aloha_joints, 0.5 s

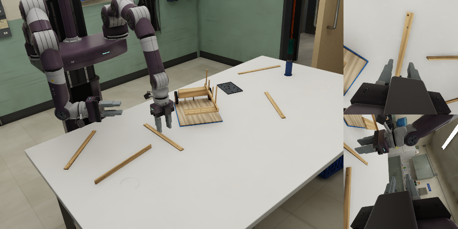R joints 10 49 69 63 -58 -91 -91, 481 -69 220, 66 75 0, 0 0 100, 28. L joints -8 69 18 70 0 23 7, 504 124 61, 0 0 -100, -3 -100 0, 42. Torso joints 828. Base. Camera 1563 -580 794, -72 51 -47, 61 79 -8
[-0.146, 1.207, 0.316, 1.214, -0.003, 0.407, 0.115, 0.44, 0.177, 0.852, 1.198, 1.103, -1.020, -1.581, -1.583, 0.30, 0.828, 0.000, 0.000, 0.000]

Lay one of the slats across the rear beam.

[-0.147, 1.288, 0.314, 1.153, -0.003, 0.384, 0.116, 0.44, 0.177, 0.853, 1.198, 1.102, -1.020, -1.582, -1.583, 0.30, 0.828, 0.000, 0.000, 0.000]
